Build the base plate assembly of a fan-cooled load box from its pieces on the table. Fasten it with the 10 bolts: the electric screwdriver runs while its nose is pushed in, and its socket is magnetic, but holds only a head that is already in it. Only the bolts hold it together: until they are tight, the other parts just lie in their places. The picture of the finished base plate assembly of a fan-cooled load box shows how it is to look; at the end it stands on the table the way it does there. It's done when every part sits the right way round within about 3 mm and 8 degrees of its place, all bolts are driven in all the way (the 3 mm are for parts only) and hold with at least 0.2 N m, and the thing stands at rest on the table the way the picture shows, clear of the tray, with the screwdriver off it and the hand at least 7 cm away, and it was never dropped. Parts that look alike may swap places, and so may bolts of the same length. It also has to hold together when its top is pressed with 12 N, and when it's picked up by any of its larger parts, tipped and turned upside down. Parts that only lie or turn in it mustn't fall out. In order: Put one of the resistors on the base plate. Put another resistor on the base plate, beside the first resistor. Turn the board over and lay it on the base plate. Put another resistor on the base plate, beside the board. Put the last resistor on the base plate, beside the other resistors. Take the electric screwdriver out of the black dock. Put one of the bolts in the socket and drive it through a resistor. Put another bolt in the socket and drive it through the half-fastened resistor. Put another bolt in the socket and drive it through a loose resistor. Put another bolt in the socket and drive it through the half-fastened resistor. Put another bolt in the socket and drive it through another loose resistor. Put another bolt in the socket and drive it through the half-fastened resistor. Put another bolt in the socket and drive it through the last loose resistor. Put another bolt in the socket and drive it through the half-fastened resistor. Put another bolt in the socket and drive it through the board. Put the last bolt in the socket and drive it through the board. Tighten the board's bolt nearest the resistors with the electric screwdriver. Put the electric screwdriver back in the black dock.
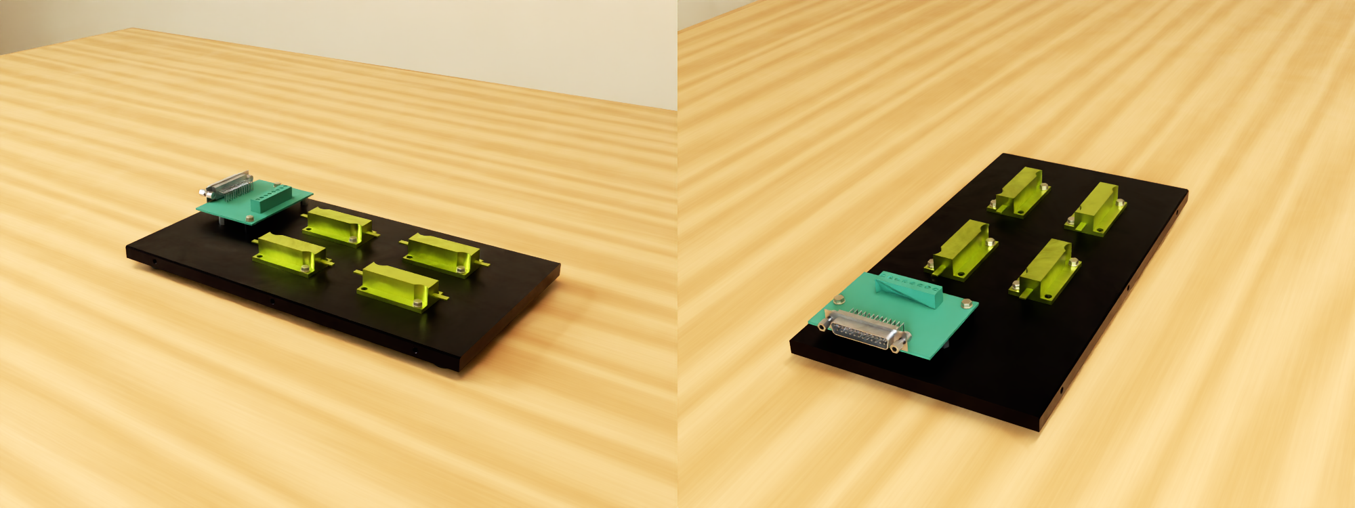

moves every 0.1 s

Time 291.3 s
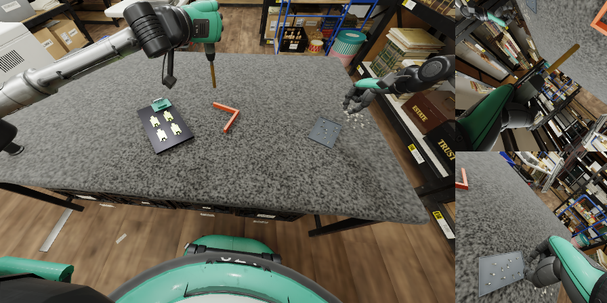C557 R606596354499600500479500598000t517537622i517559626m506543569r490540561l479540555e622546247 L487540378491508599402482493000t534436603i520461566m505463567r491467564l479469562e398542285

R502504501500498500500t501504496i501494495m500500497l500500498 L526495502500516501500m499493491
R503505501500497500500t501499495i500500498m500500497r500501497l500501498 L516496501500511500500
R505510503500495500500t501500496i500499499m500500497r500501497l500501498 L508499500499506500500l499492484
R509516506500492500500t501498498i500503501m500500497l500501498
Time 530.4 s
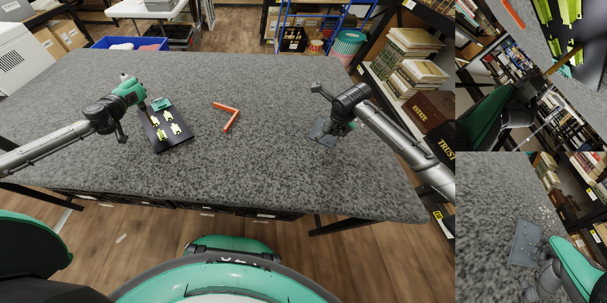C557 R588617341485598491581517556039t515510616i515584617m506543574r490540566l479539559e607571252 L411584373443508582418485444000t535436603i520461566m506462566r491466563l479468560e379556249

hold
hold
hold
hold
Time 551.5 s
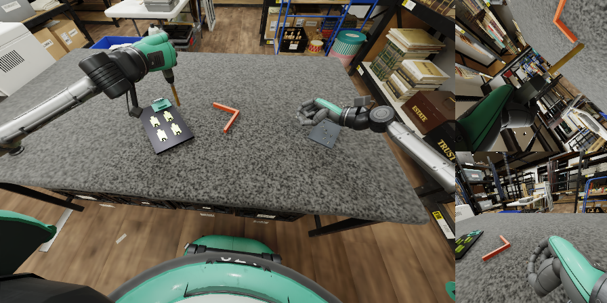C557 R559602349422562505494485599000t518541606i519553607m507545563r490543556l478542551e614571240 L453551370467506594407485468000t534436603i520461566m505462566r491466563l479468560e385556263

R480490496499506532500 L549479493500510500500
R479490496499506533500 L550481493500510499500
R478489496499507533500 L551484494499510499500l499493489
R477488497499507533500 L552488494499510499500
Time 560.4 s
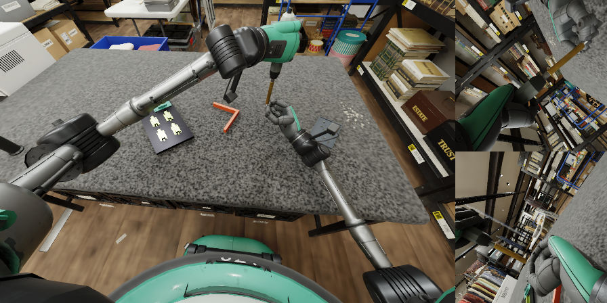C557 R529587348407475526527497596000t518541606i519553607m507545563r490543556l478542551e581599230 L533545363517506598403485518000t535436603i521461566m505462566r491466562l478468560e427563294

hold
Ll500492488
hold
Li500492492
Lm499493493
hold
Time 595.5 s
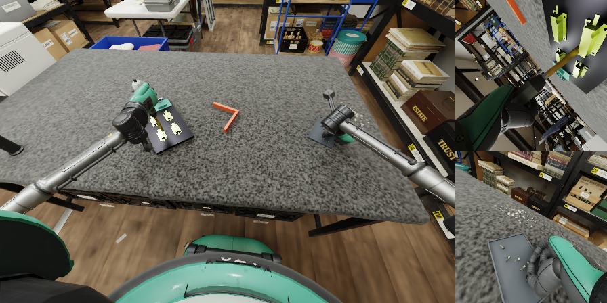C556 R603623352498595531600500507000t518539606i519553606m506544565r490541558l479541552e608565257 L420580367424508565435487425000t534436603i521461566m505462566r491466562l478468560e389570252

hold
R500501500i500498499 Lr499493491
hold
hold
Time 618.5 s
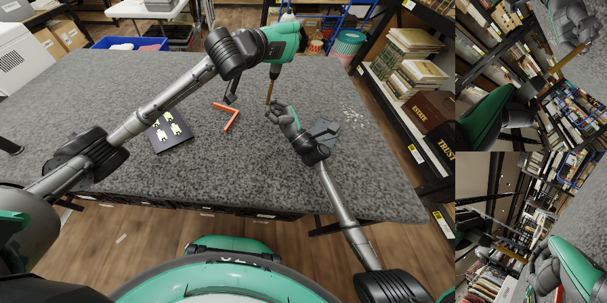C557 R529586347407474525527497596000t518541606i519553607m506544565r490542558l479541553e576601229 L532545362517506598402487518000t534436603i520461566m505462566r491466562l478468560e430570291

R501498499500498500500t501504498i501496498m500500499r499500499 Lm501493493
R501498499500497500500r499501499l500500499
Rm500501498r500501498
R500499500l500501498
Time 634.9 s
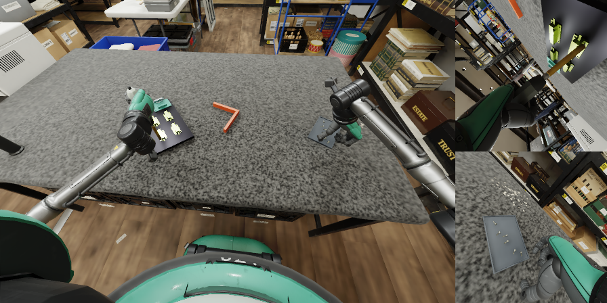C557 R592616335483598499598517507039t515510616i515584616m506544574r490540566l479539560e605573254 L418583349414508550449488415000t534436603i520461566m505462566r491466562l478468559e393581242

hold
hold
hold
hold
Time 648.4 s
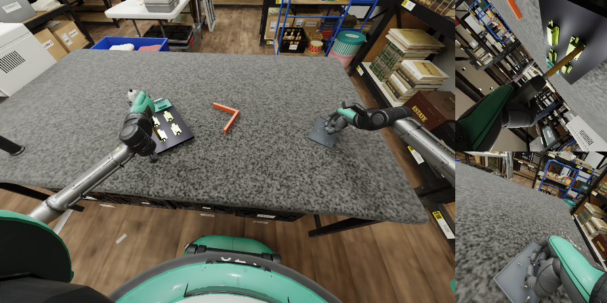C556 R598617357470595509529500596001t518535607i519558608m507544574r490540566l479539560e615563246 L419580353414508551449488415000t534436603i520461566m505462566r491466562l478468559e393577246

Lr500493492
hold
Li501492492
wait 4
Li500492492m500492493
hold
R499501501500501500500
R496503501500504500500
R493505502499507500500
R489508503499511499500 Lr499492493
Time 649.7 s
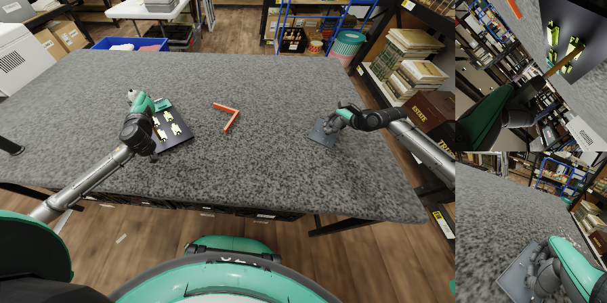C556 R597618358471595511536501593001t518535607i519558608m507544574r490540566l479539560e615564246 L419580353414508551449488415000t534436603i520461566m505462566r491466562l478468559e393577246

R488510503500512499500
R490511503500510500500
R494510502500506500500 Li501492492m501493493
R498507502
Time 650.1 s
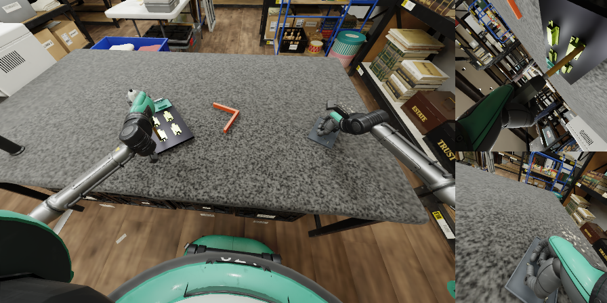C556 R593622359472595514547500588001t518535607i519558608m507544574r490540566l479539560e612568247 L419580353414508551449488415000t534436603i520461566m506462566r490466562l478468559e394577246

R499505501
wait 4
Lm500493493r500493492
hold
R501501500
R501502500 Li502492492m499493493
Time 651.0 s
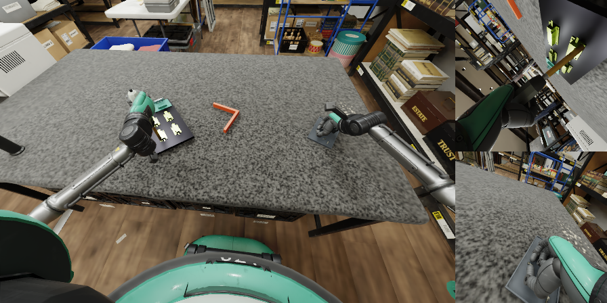C556 R594623359473595515547500588001t518535607i519558608m507544574r490540566l479539560e611568247 L419580353414508551449488415000t534436603i520461566m506462566r491466562l478468559e393577246

Lr499493492
R500502501
R500502501
Ri500499500
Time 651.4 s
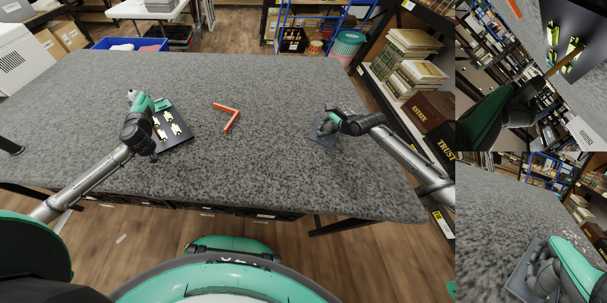C556 R594624359473595515547500588001t518535607i519558608m507544574r490540566l479539560e611569247 L419580353414508551449488415000t535436603i521461566m505462566r491466562l478468559e394577246

Rt500501499i500499499 Li501492492
Rt500503498i500496498m500500498r500501498l500500498
Rt500504498m500500497r500500497l501500497
R499502500m500500497r500500497
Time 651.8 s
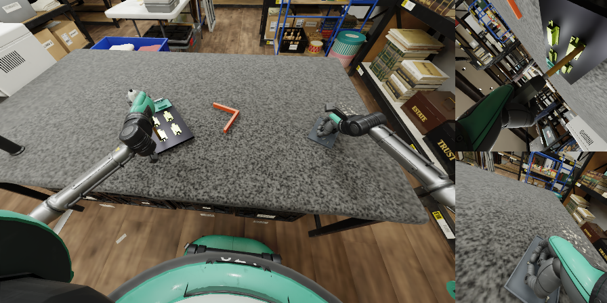C556 R594624359473595515547500588000t518538605i519555606m507544572r490541564l479539558e611569247 L419580353414508551449488415000t535436603i521461566m505462566r491466562l478468559e394577246

Ri500499500m500500497r500500497l501501497 Li500492492
R499501501i500499500m500500497r500500497
Rt500501500m500500497l500500498
R500501501i500499500m500500497r500500497l500500498 Lm500492493
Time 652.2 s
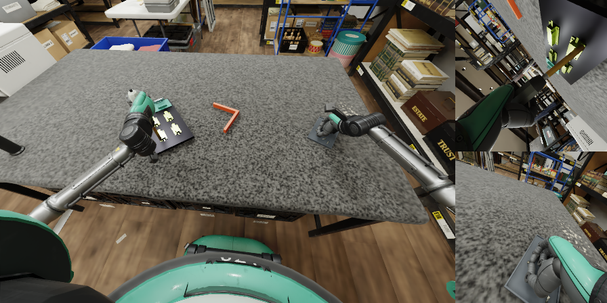C556 R594624359473595515547500588000t518540604i519554606m507544569r490540561l479540555e611569247 L419580353414508551449488415000t534436603i520461566m505462566r491466562l478468559e394577246

Rt500501500i500499500m500500497l500500498
Rm500500497r500501498l500501498
Rt500502500m500501498
Ri500498500l500501499
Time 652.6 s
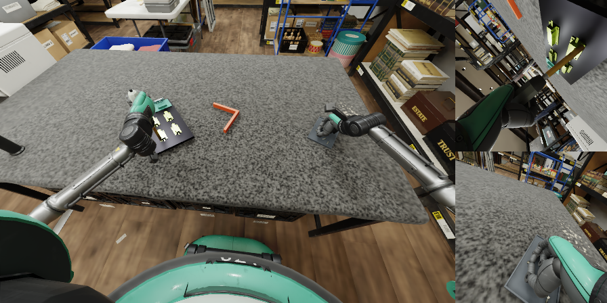C556 R594624359473595515547500588000t518540605i519554606m507544565r490541558l479540553e611569247 L419580353414508551449488415000t534436603i520461566m505462566r491466562l478468559e394577246

R499502501r499501499 Li501492492m501493493
hold
hold
Rt500502499r500501499
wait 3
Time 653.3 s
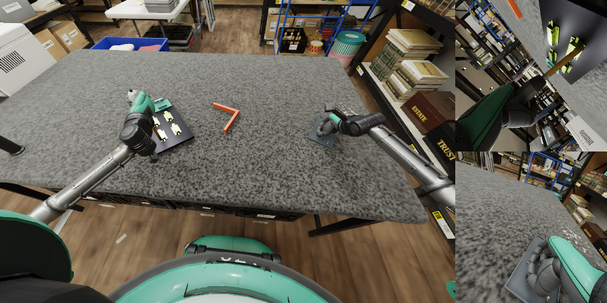C556 R594624359473595515547500588000t518540605i519553607m507545565r490542557l478541552e611569247 L419580353414508551449488415000t534436603i520461566m506462566r491466562l478468559e394577246

Re483524495 Lm500492493
hold
hold
R500501500 Li502492492m499493493
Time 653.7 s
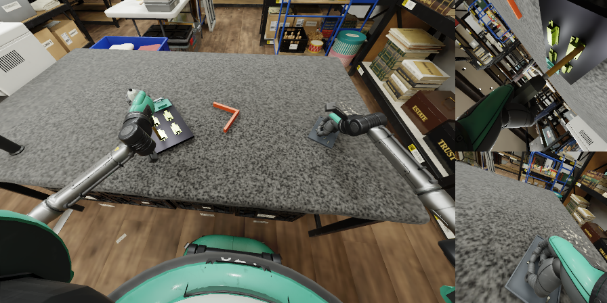C556 R594624359473595515547500588000t518540605i519553607m507545565r490542557l478541552e607574246 L419580353414508551449488415000t534436603i520461566m506462566r491466562l478468559e394577246

L500505500
R500501501
R500500501
R500498501
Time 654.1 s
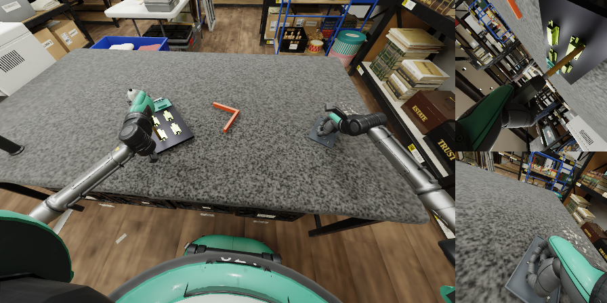C556 R594624359473595514547500588000t518540605i519553607m507545565r490542557l478541552e607574246 L419580353414508551449488415000t535436603i521461566m505462566r491466562l478468559e394577246

R501496501
R501494501i500498499 Li501492492
R500492500
R499490500
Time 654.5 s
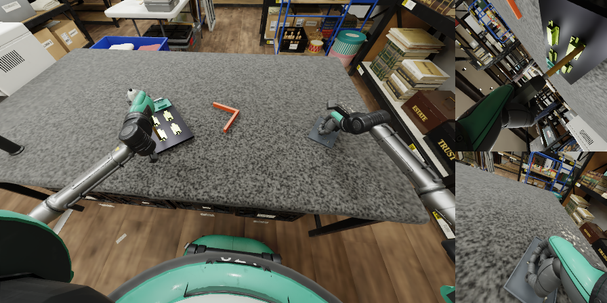C557 R593626355473595514547500588000t518540605i519553607m507545565r490542557l478541552e607578242 L418584349414508550449488415000t535436603i521461566m505462566r491466562l478468559e393581242

Li500491493
hold
hold
R500500501 Li501492492
Lm501493493
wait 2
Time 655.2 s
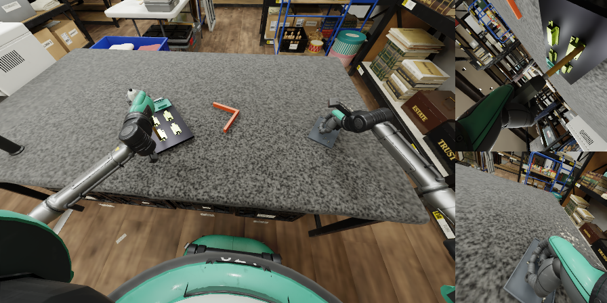C557 R593624355473595514546500589000t518540605i519553607m507545565r490542557l478541552e607578242 L418584349414508550449488415000t534436603i520461566m506462566r491466562l478468559e393581242

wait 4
Lm500493493
Ri500497499
R499498500t500503499m500500499 L500504500
R498494499500500501500i501497498l500501499 L500503500m499492493
R494488498502499505500i501497498m500500498r500501499 L500501500
R489482498504499509500t501504499i501496498 L501498500
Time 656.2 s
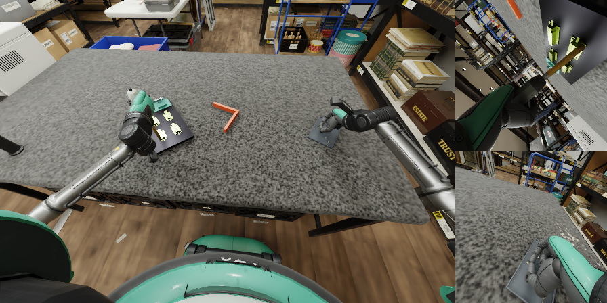C557 R591621355468594516546500589000t518540605i519553607m507545563r490543557l478542551e608577241 L418584349414508550449488415000t534436603i520461566m505462566r491466562l478468559e393581242

R482475496506498515500 L502493500
R475471494508497520500 L503487501
R470472492510496525500 L507478503501502501500
R468477491511495528500 L513472505501503500500
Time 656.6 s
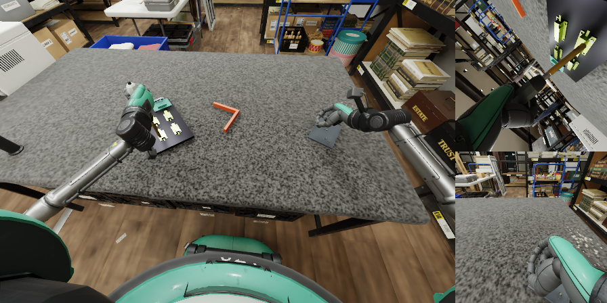C557 R580610352443579524542503591000t518540606i519553608m507545563r490543556l478542551e610577235 L421578350415506552448487416000t534436603i520461566m505462566r491466562l478468559e393581243

R467483492511495529500 L521468510501505500500i502492492
R467487494511495530500 L528467513500508499500
R464490495511495531500 L534466515500511499500m500493493
R462491495512496531500 L537466515500513499500
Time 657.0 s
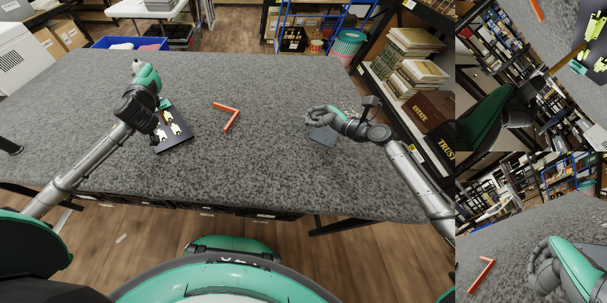C557 R565603350415545528534504594000t518540606i519553608m507545563r490543556l478542551e606583229 L432565355421506561439488422000t535436603i521461566m505462566r491466562l478468559e397581252

R461489495512496531500 L541468514500514500500i501492492
R462486495512496531500 L544471512500515500500
R462483496512495530500 L547474511500515499500
R461482496511495528500 L549475512500516499500i500492492
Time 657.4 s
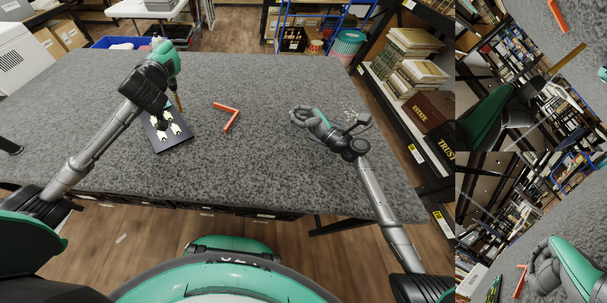C557 R550595348404502527527501596000t518540606i519553608m507545563r490543556l478542551e589596228 L451553361434506575425488435000t535436603i521461566m505462566r491466562l478468559e403581263

R461483497510494524500 L549476512500516499500r500492493
R461487497507494520500 L548478510500517499500m500493493
R465491499505493513500 L547479510500517499500
R469495501503493508500e486501511 L549481510499517499500
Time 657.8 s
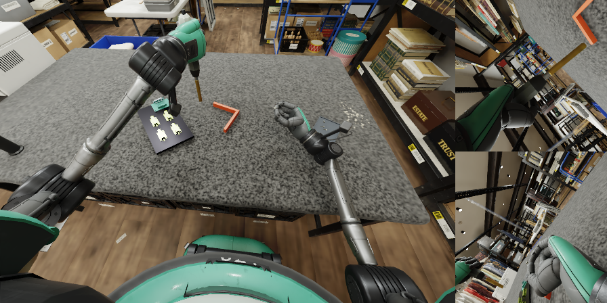C557 R535590347404476517518497598000t518540606i519553607m507545563r490543556l478542551e573601230 L471545366453505588412488453000t534436603i520461566m505462566r491466562l478468559e411579274

R478497502501494503500 L551483508499517500500
R485499501500496501500e504497507 L553487504500518500500r499493492
R492500500 L553490500500519499500
L553492498500519499500
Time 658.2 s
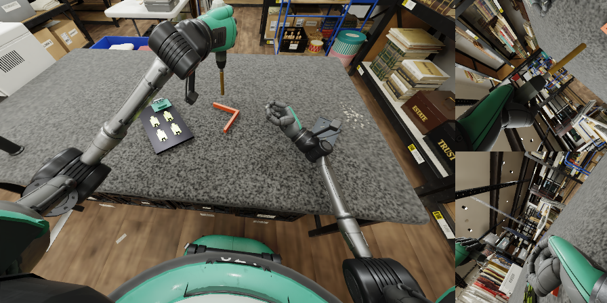C557 R529590348404474513514497599000t518540606i519553607m507545563r490543556l478542551e572601234 L493540368475505597404488476000t534436603i520461566m505462566r491466562l478468559e419576282

L553493497499518499500
L554495497499519499500
L555496494499519499500i501492491
L553498492500518499500r499493492
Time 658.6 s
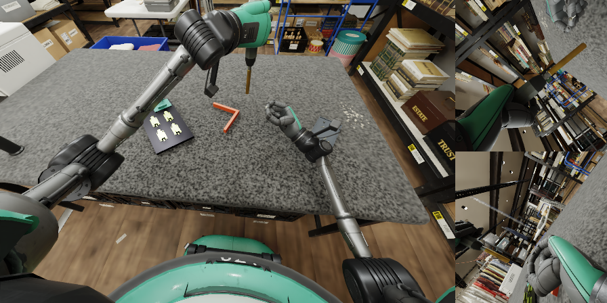C557 R529590348404475513514497599000t518540606i519553607m507545563r490543556l478542551e572601234 L515538367499505600401489500000t534436603i520461566m505462566r491466562l478468559e427573288

L547501490500516500500
L538506490499514500500
L527511492499510500500
L516514496499506499500
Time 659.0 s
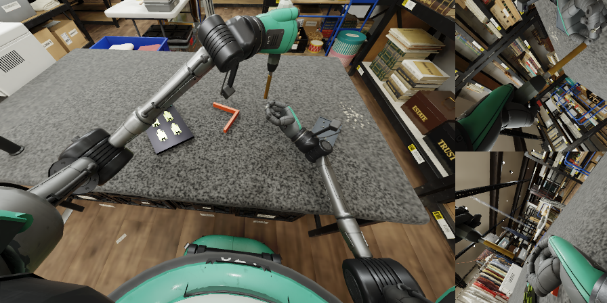C557 R529590348404475513514497599000t518540606i519553607m507545563r490543556l478542551e572601234 L530541363515505599402488516000t534436603i520461566m505462566r491466562l478468559e432571290

L508514498499504499500
L503510499
L500506499
hold
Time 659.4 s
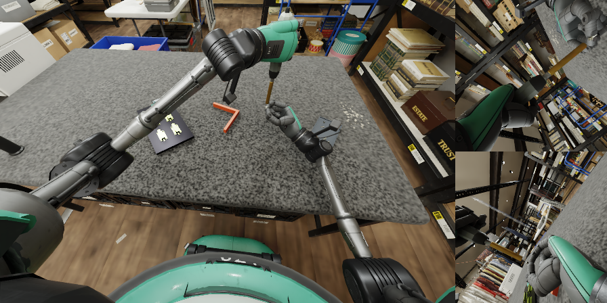C557 R529590348404475513514497599000t518540606i519553607m507545563r490543556l478542551e572601234 L532544363518505598402489518000t534436603i520461566m505462566r491466562l478468559e432573289

L500500499499500501500
Li501492492
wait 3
L500499500
hold
hold
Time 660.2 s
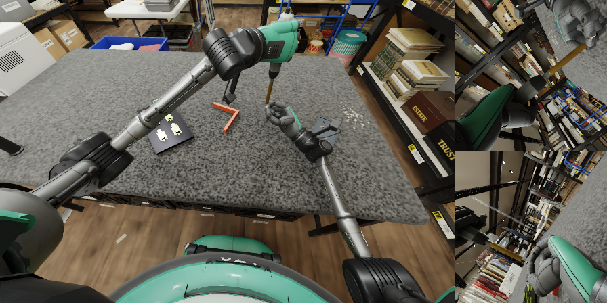C557 R529590348404475513514497599000t518540606i519553607m507545563r490543556l478542551e572601234 L532544363518505598402489518000t534436603i520461566m505462566r491466562l478468559e432572289

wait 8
Lr498493492
R499497500
R499493500500502500500
R498491499500503500500 Lr499493492
R498493499
